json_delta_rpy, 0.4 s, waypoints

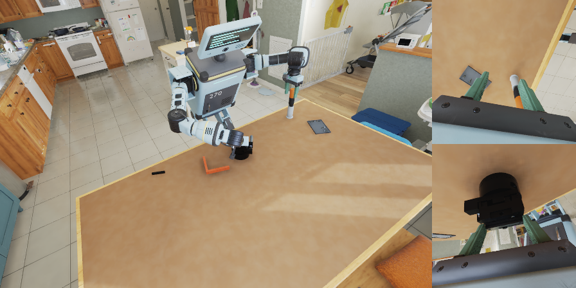R 501 -136 870, -54 46 -71, -66 -75 0, 74. L 447 283 1009, 0 0 -100, -100 1 0, 60. Base. Camera 1265 -639 1617, -70 33 -63, 50 86 -11

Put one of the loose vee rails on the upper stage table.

{"right": {"position": {"x": -2.2, "y": 1.5, "z": -6.2}, "rotation": {"roll": -0.2, "pitch": -0.1, "yaw": -0.2}, "grip": 0.59}, "left": {"position": {"x": 0.1, "y": 0.2, "z": -0.2}}, "base": {"forward": -0.1, "left": -0.3, "turn_left": 0.0}}
